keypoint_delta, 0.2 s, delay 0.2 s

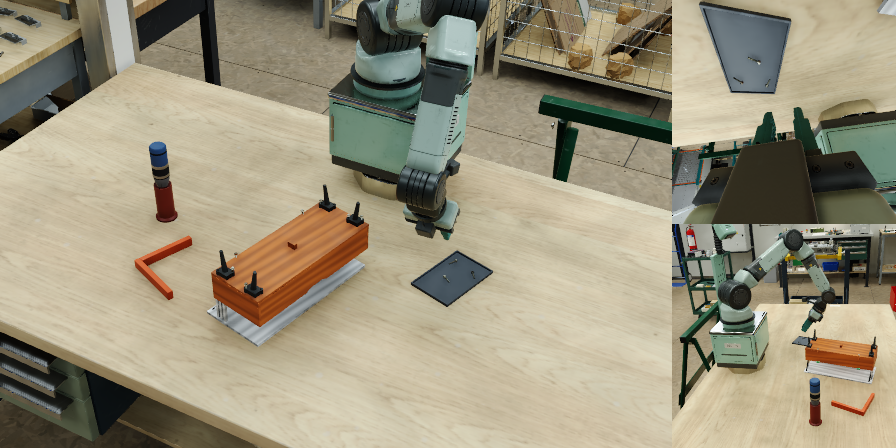R 206 1131 1469, 24 82 52, -91 0 42, 28. Camera 1239, 0 61 80, 100 0 0

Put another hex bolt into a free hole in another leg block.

R527516491474484543457485517
